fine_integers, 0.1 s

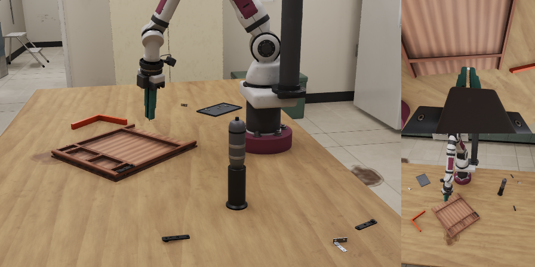R 326 -100 845, 8 -19 -98, 59 -79 20, 6. Camera 360 1285 1254, -13 -94 -33, -99 14 -2
32586,-10016,84491,27925,9169,240,618

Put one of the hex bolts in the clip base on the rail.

34826,-4649,84488,28136,10848,2059,505
